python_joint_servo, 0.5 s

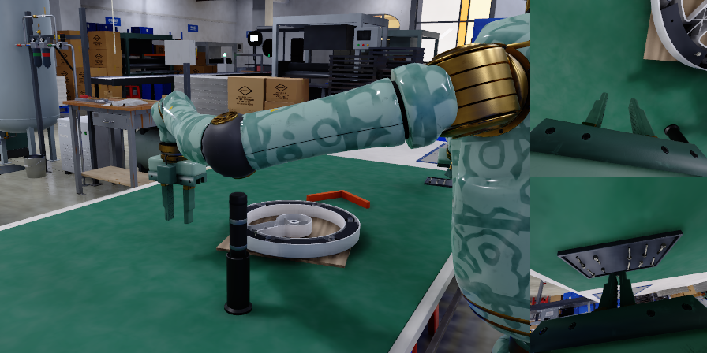R joints 66 71 -80 69 53 -59 -76, 525 -700 33, 33 -62 -71, 88 47 1, 6. L joints 79 39 -62 64 108 -117 -9, 612 340 97, -1 1 -100, -93 -36 1, 38. Torso joints 259. Base. Camera -174 829 417, 71 -66 -25, -68 -73 1
right.servo_j([1.156, 1.244, -1.396, 1.198, 0.924, -1.027, -1.330])
right.gripper.move(0.006)
left.servo_j([1.386, 0.674, -1.091, 1.125, 1.888, -2.040, -0.155])
left.gripper.move(0.038)
torso.move(0.259)
base.move(0.000, 0.000, 0.000)

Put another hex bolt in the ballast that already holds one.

right.servo_j([1.187, 1.280, -1.324, 1.515, 1.095, -1.300, -1.066])
right.gripper.move(0.000)
